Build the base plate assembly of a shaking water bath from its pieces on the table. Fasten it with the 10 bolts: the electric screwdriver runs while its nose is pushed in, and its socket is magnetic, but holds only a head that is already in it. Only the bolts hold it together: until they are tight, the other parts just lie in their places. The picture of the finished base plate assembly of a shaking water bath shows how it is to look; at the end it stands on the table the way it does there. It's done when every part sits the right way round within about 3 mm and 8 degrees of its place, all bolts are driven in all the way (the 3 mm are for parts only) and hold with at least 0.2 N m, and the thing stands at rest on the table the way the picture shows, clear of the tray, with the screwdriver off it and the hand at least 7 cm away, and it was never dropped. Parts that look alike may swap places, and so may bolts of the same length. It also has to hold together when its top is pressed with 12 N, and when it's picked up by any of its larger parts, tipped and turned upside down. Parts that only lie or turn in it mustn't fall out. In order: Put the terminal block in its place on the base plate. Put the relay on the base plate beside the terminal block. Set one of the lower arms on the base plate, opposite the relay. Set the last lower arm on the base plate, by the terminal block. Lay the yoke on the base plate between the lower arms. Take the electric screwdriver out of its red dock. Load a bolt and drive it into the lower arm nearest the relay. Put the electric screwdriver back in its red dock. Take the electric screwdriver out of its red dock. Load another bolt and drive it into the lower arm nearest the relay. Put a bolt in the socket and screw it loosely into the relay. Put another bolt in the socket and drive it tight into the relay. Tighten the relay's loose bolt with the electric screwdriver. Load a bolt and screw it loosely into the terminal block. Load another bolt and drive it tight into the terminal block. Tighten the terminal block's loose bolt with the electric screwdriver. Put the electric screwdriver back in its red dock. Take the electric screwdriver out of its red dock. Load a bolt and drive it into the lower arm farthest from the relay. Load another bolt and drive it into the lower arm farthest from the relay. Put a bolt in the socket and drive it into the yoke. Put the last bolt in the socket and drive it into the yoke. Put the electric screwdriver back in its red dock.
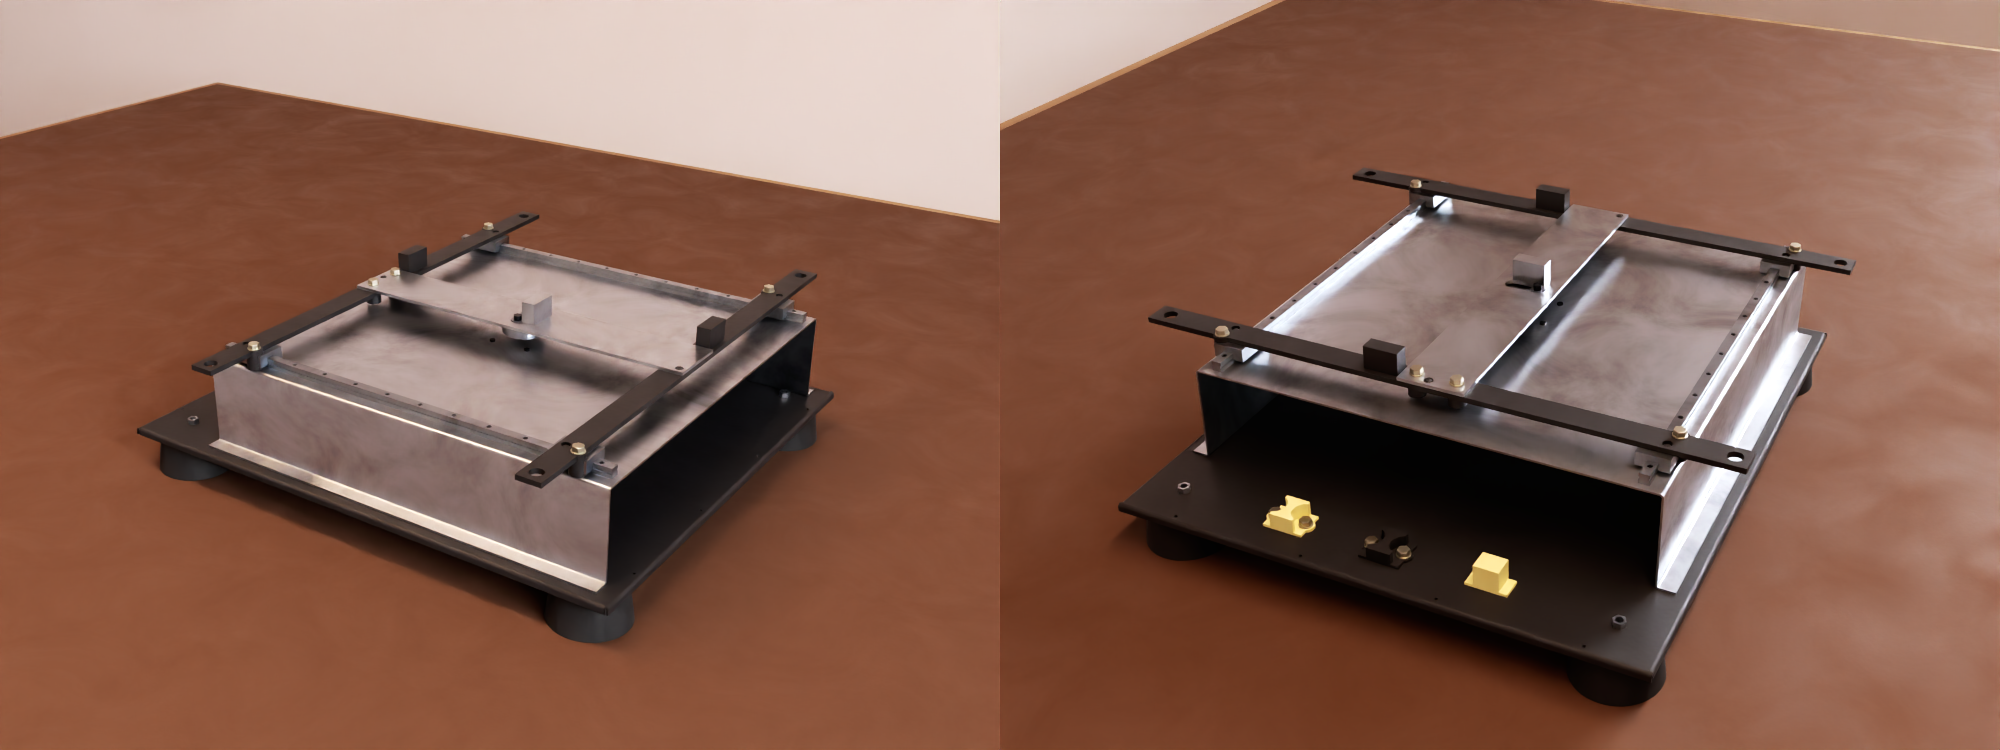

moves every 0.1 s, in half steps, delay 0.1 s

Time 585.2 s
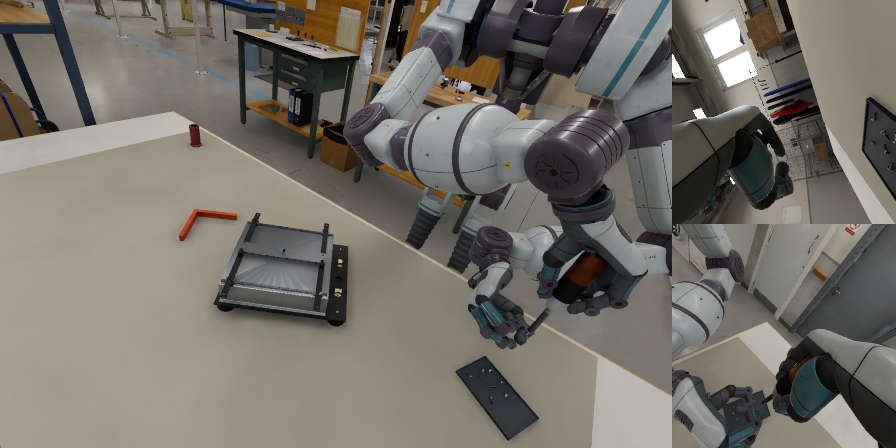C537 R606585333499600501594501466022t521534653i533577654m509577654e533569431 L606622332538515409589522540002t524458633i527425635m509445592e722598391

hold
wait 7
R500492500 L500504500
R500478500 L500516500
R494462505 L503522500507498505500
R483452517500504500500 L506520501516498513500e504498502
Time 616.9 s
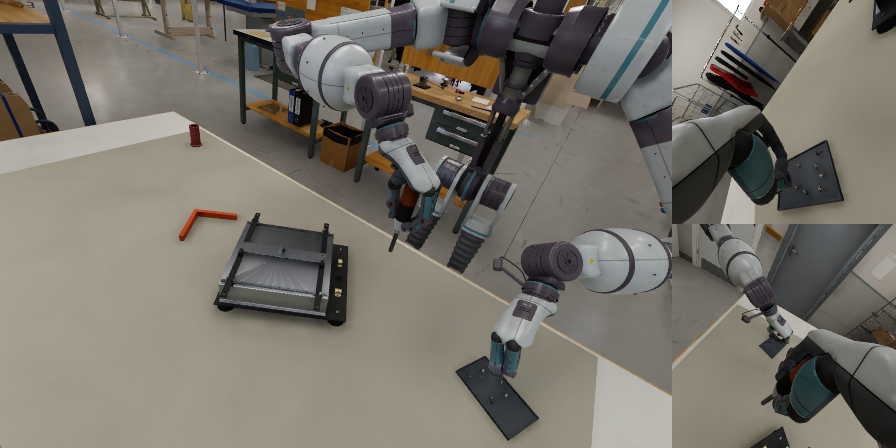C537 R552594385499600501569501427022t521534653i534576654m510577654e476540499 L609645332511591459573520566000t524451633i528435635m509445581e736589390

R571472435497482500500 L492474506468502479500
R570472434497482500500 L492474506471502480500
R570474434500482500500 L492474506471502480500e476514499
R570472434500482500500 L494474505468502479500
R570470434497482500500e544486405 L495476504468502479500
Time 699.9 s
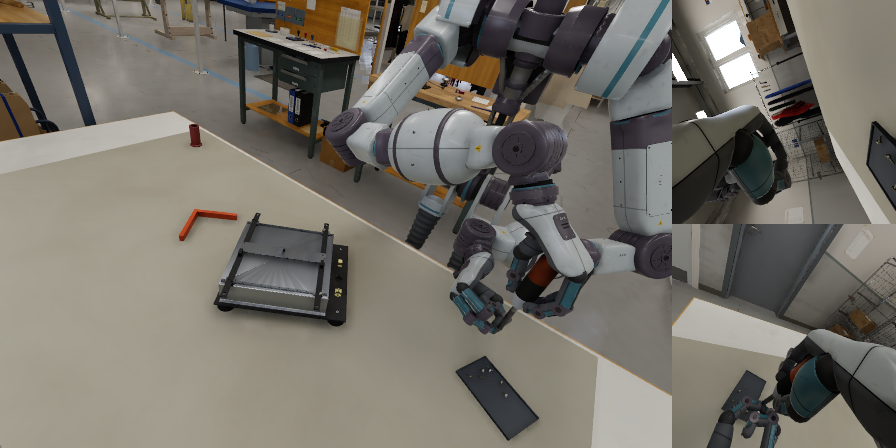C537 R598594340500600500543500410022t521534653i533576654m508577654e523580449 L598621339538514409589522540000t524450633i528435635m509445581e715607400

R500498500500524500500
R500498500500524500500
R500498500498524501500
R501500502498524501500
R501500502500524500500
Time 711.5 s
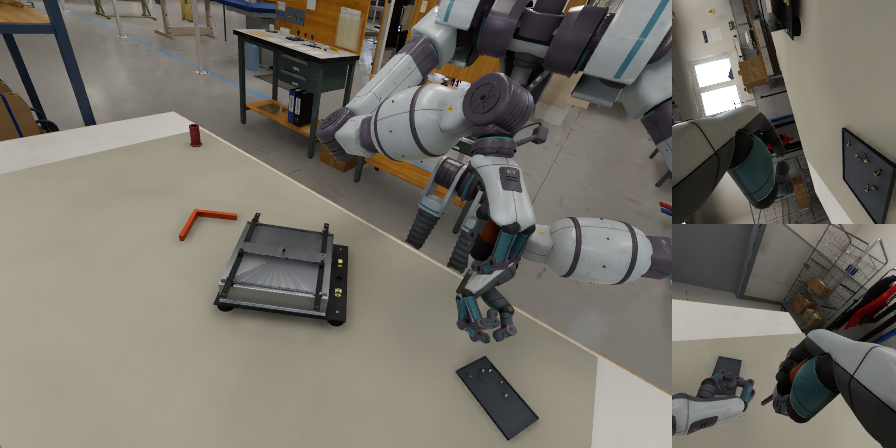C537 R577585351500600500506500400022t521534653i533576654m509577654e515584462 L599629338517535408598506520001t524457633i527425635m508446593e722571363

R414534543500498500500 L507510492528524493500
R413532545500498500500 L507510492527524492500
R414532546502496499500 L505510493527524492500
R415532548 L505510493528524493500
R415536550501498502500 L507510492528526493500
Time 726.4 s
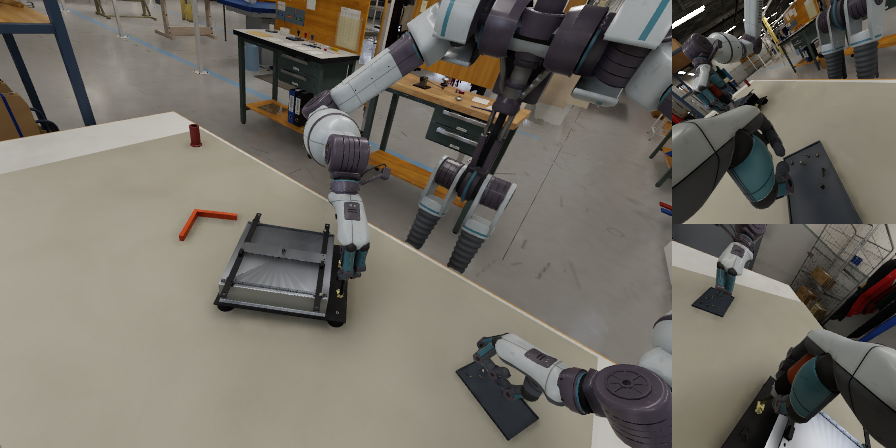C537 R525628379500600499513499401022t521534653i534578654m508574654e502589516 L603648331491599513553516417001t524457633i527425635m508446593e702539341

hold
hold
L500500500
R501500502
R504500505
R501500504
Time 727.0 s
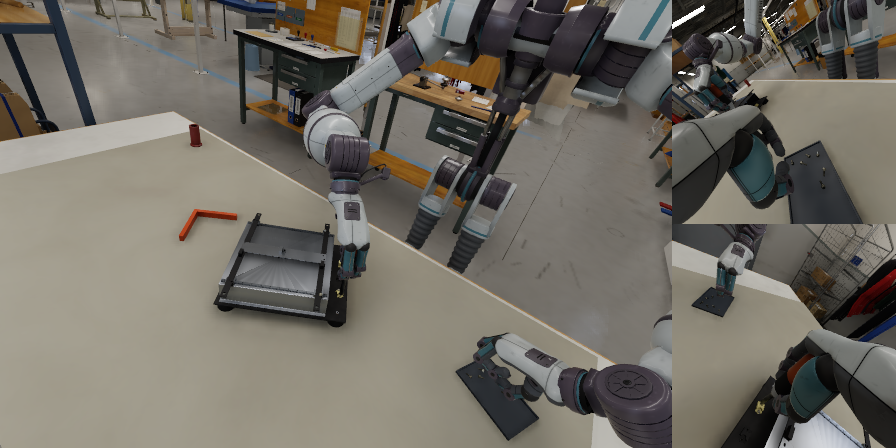C537 R525628379500600499513499401022t521534653i534578654m508574654e502589516 L603648330491599513553516417001t524457633i527425635m508446593e702539341

R496500501
R495500497
R498500491
R505500493t504525493
R509500498
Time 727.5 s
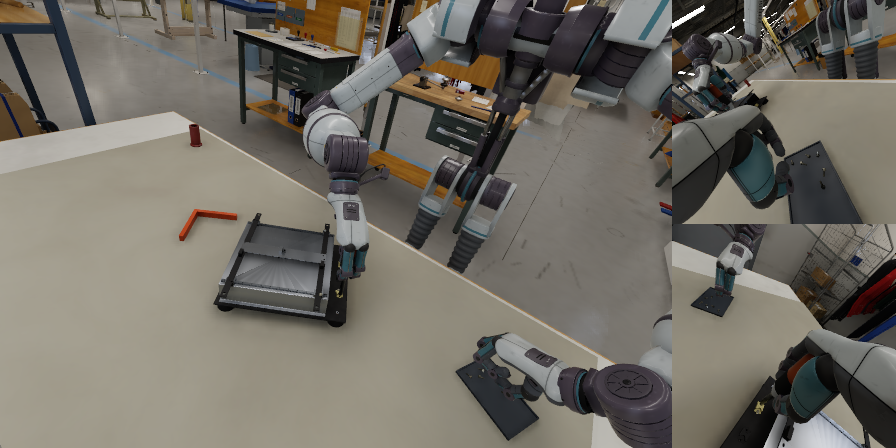C537 R525628378500600499513499401022t521534653i534578654m508574654e502589516 L603648331491599513553516417001t524457633i527425635m508446593e702539341

R508500504
R502502506
R495502504
R493500501
R495500497
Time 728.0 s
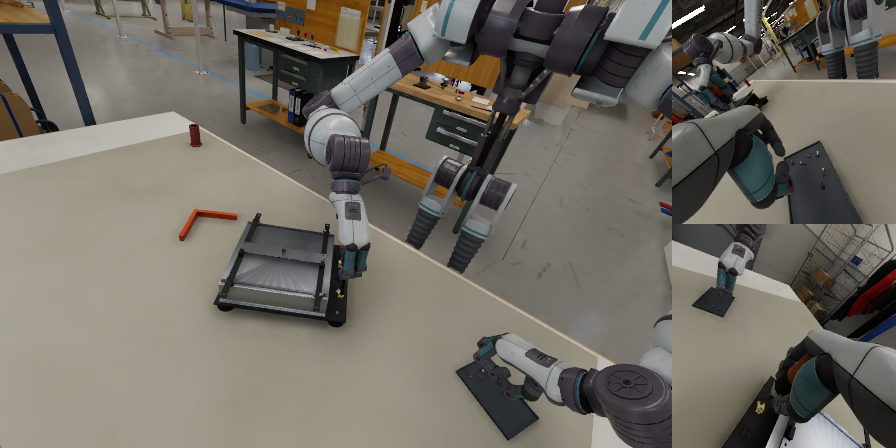C537 R525628379500600499513499401022t521534653i534578654m508574654e502589516 L603648331491599513553516417001t524457633i527425635m508446593e702539341

R499500493t503525493
R503500495
R506502498
R504502502
R501502507
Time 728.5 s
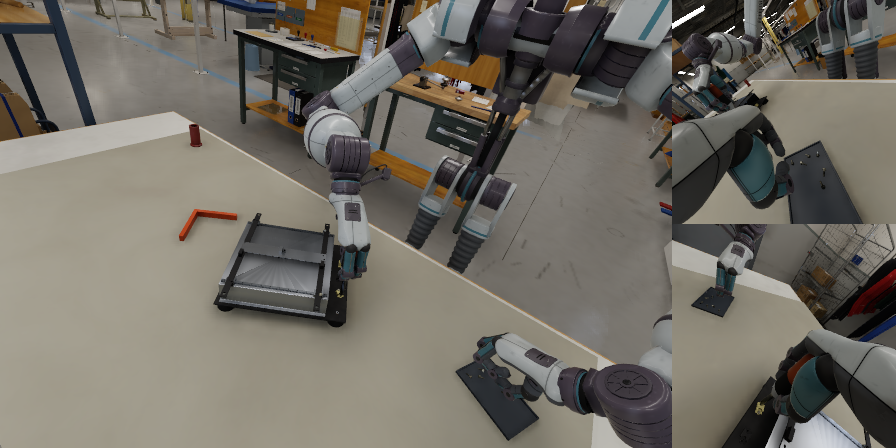C537 R525628378500600500513500401022t520534653i534578654m508574654e502589515 L603648331491599513553516417001t524457633i527425635m508446593e702539341

R498500504
R496500501i497485496m500492497
R495500497
R498500494i497485495
R502502496
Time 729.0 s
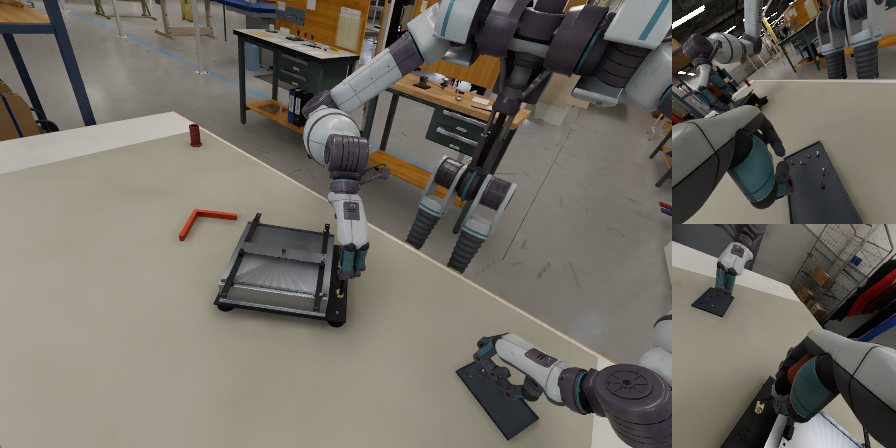C537 R525628379500600499513499401022t520534653i534578654m509574654e502589516 L603648331491599513553516417001t524457633i527425635m508446593e702539341

R504502499
R504502502
R501502504
R498502504
R496502501
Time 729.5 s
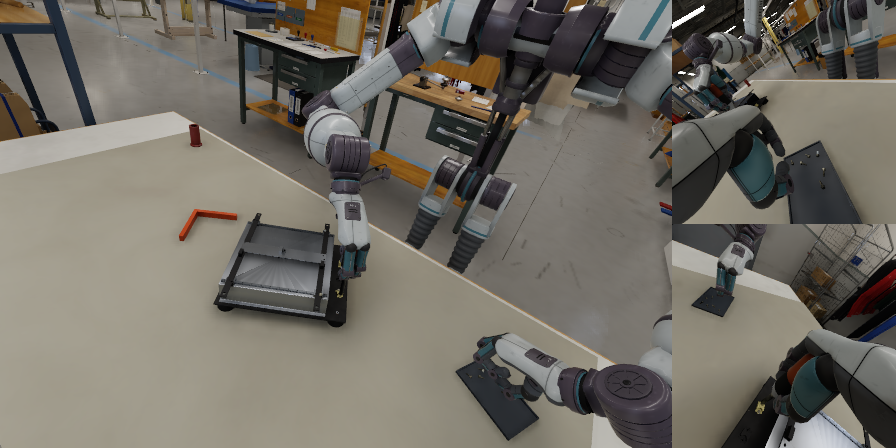C537 R525628379500600499513499401022t520534653i533578654m508574654e502589516 L603648331491599513553516417001t524457633i527425635m508446593e702539341

hold
R500502497
hold
R502502499
Rm500493497
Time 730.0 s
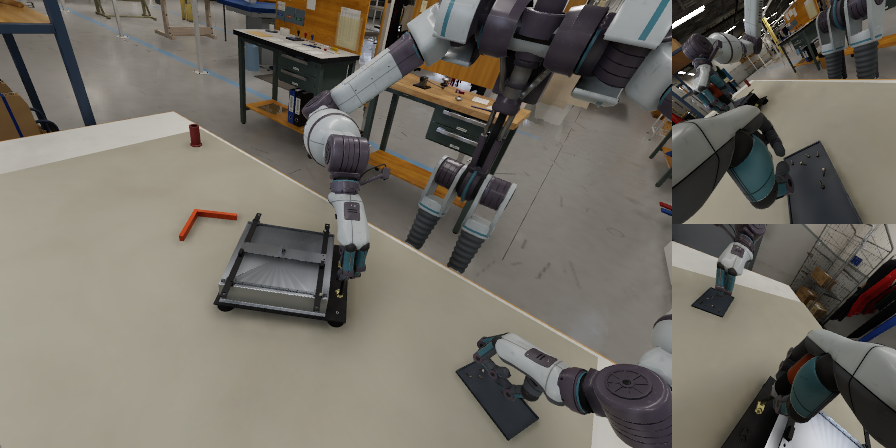C537 R525628379500600499513499401022t520534653i533578654m508574654e502589516 L603648331491599513553516417001t524457633i527425635m508446593e702539341

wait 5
R502504499
R500506500
R500506500
R500506500
R500508500
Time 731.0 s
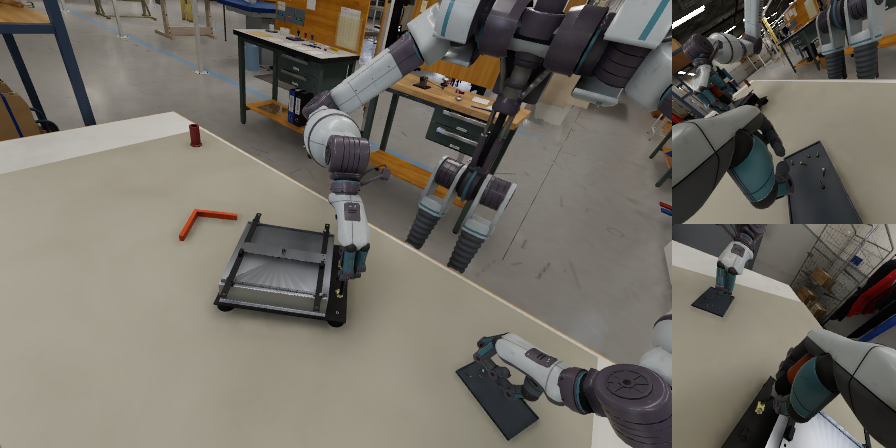C537 R525628379500600499513499401022t520534653i533578654m509574654e503589516 L603648331491599513553516417001t524457633i527425635m508446593e702539341

hold
Rt505525493i498485495
R500506500
hold
R500508500
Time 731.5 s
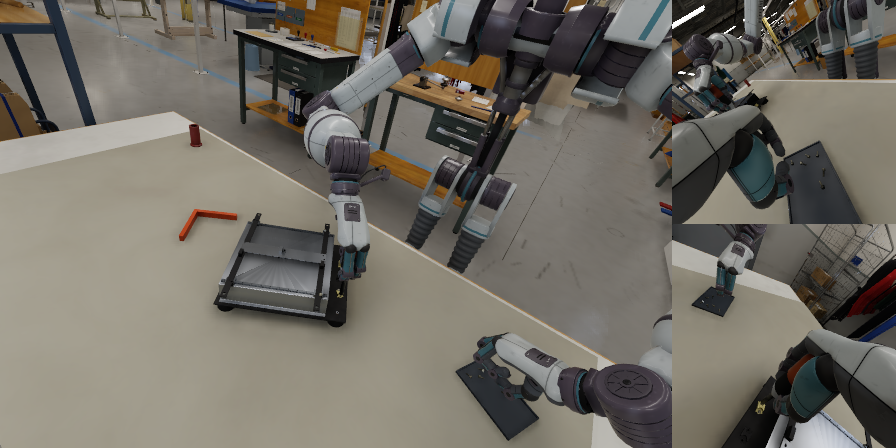C537 R525628379500600499513499401022t520534653i534577654m509574654e503589516 L603648331491599513553516417001t524457633i527425635m508446593e702539341

hold
hold
hold
hold
hold
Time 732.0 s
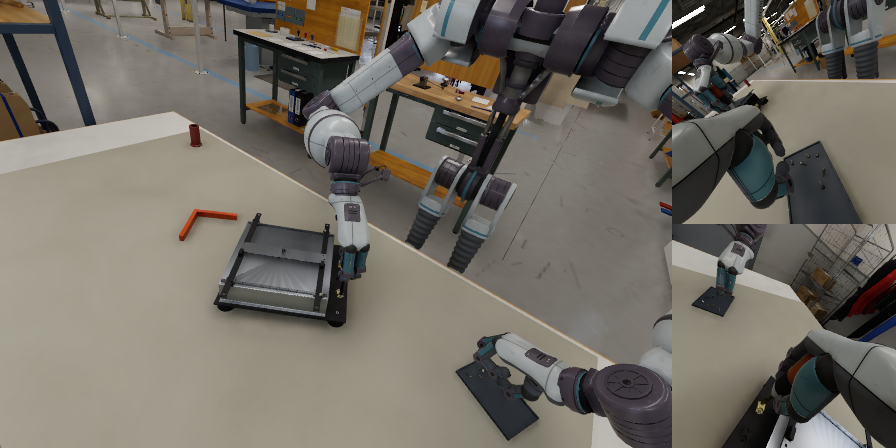C537 R525629379500600499513499401022t520534653i534577654m509574654e503590516 L603648331491599513553516417001t524457633i527425635m508446593e702539341

hold
hold
hold
hold
hold
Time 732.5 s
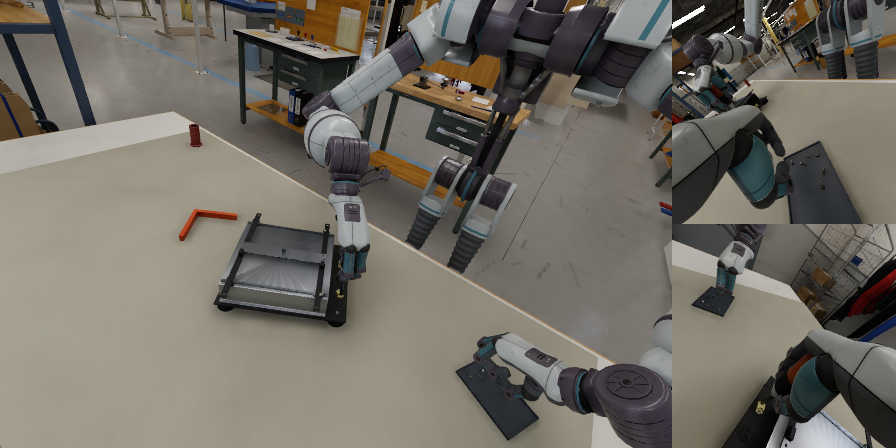C537 R525629379500600499513499401022t520534653i534577654m509574654e503590516 L603648331491599513553516417001t524457633i527425635m508446593e702539341

hold
hold
R500506500i497484494
R500502500
R500498500
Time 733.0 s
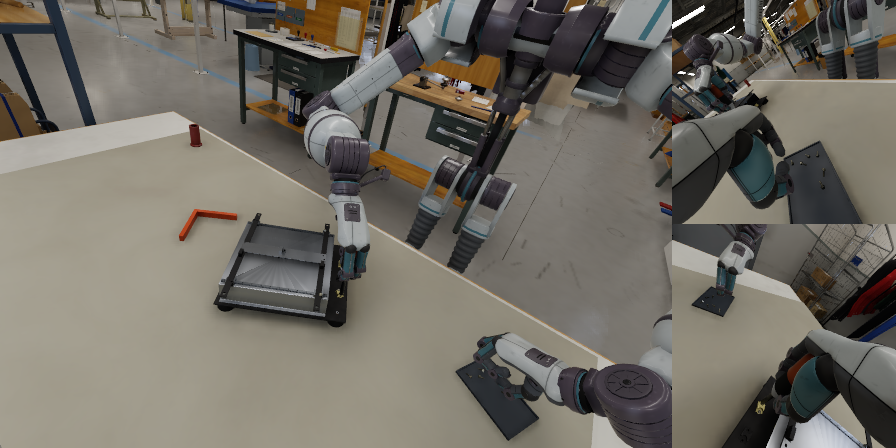C537 R525628379500600499513499401022t519534653i534577654m509574654e503590516 L603648331491599513553516417001t524457633i527425635m508446593e702539341

R499498498t506525492
R499500498
R500500500
Rm500494497
Rt505525493
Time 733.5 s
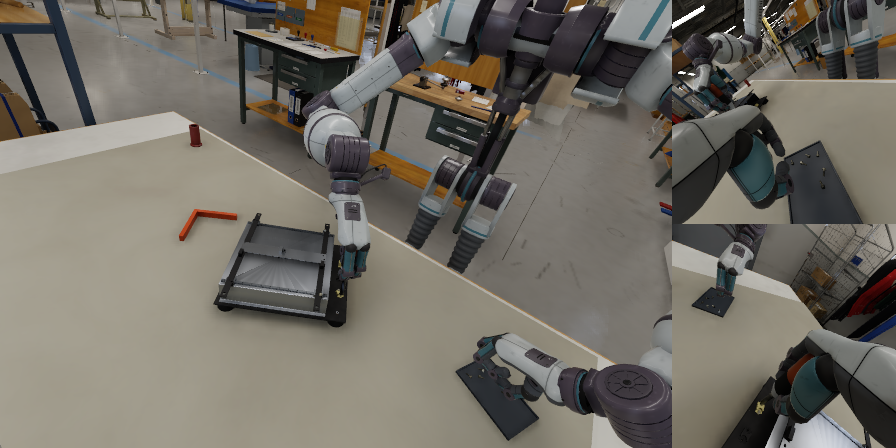C537 R525628379500600499513499401022t520534653i534577654m509574654e502589516 L603648330491599513553516417001t524457633i527425635m508446593e702539341

hold
hold
R503500503
R503500507
R498500504
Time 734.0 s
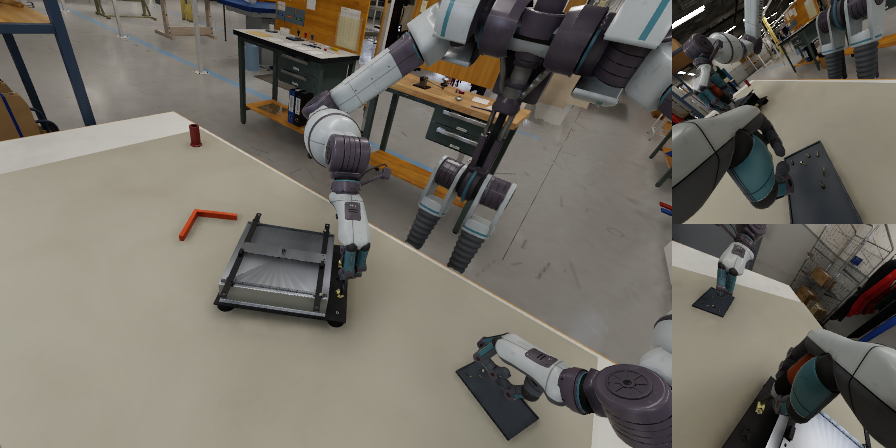C537 R525628379500600499513499401022t520533653i534577654m509574654e502589516 L603648330491599513553516417001t524457633i527425635m508446593e702539341

R493500498m500494498
R495500494
R501500492
R508500494
R510500500
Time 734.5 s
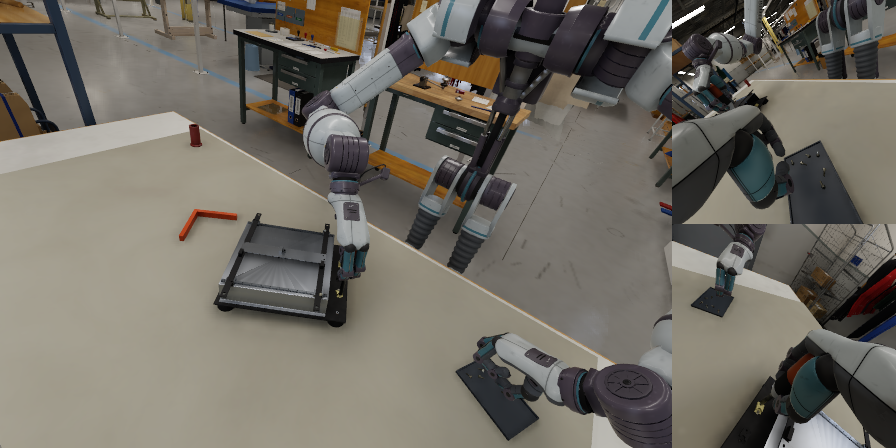C537 R525628378500600499513499401022t520533653i533577654m509573654e502589516 L603648330491599513553516417001t524457633i527425635m508446593e702539341

R505500506
R499500508
R494500505
R490500500
R493500495
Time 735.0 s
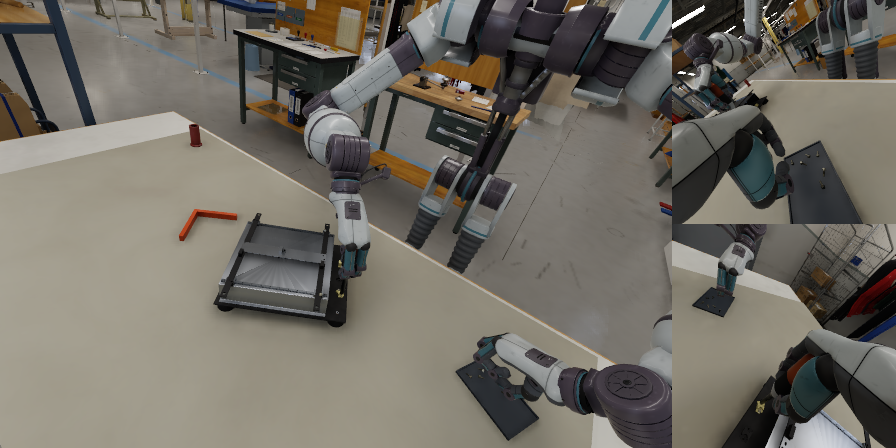C537 R525628379500600499513499401022t521533653i534577654m509574654e502589517 L603648331491599513553516417001t524457633i527425635m508446593e702539341

R499500493
R506500495
R508500501
R507500505
R501500507
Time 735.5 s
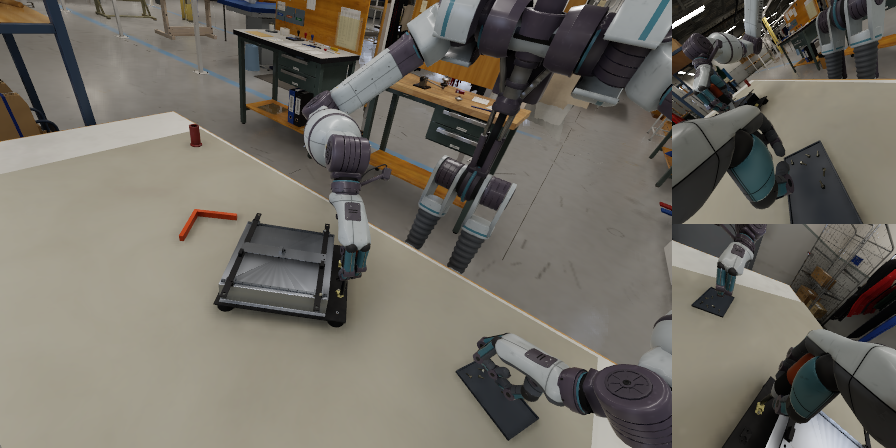C537 R526628379500600499513499401022t521533653i533577654m509573654e503589516 L603648330491599513553516417001t524457633i527425635m508446593e702539341

R495500504
R493502501
R496502495
R499500493
R503502495m500495498
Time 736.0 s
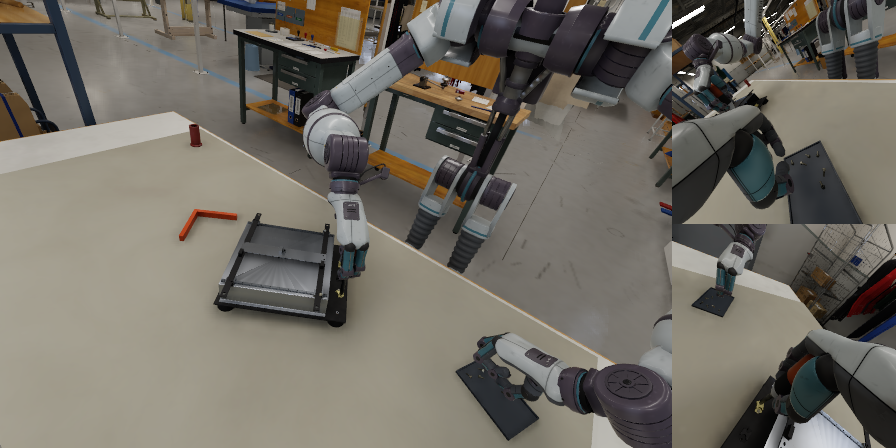C537 R525628379500600499513499401022t521533653i533577654m509573654e502589516 L603648331491599513553516417001t524457633i527425635m508446593e702539341

R504502499
R504500505
R501502507
R497502503t504525493
R496502498
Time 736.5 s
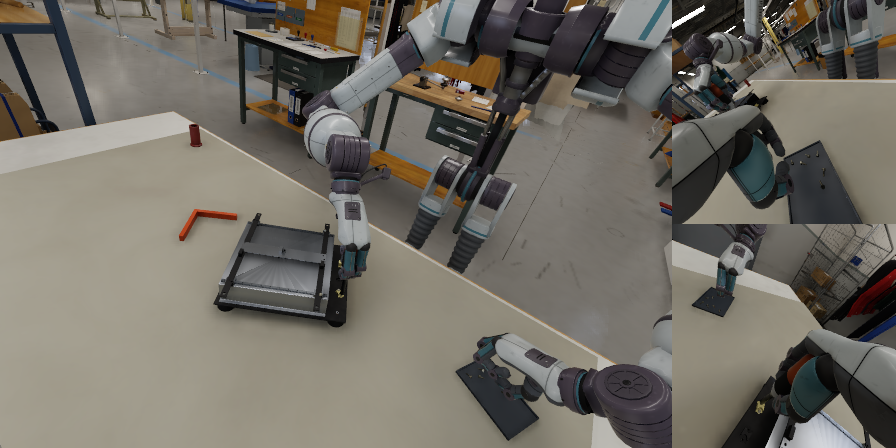C537 R525628379500600499513499401022t521533653i534577654m509574654e502589516 L603648331491599513553516417001t524457633i527425635m508446593e702539341

R496502495
R501502494
R503502497
R504502502
R503502503
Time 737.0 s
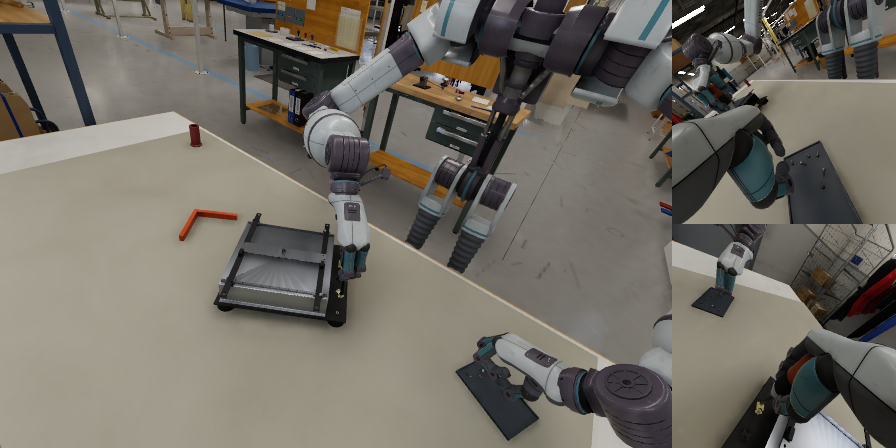C537 R525628379500600499513499401022t520533653i533577654m509574654e503589516 L603648331491599513553516417001t524457633i527425635m508446593e702539341

R501502504
R498502504
R497502500
Ri497483494
R502502499
